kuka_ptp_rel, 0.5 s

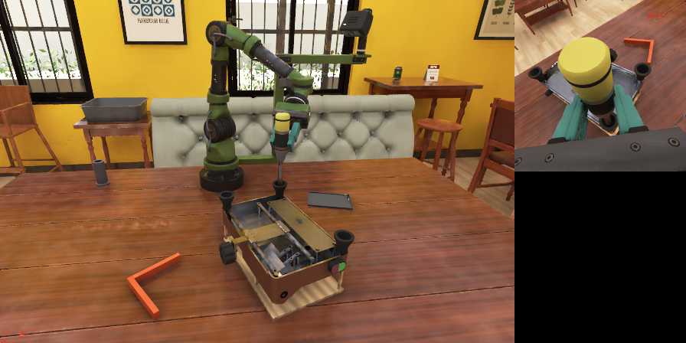R joints -42 -2 15 123 -84 83 -89, 318 160 267, 71 -41 -57, -50 -87 0, 37. Camera 1075 -6 535, -90 12 -42, 13 99 1

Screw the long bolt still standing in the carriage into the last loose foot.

PTP_REL {A1 -0.04, A2 0.17, A3 0.05, A4 0.20, A5 -0.08, A6 -0.12, A7 0.43}
GRIP(27.6)
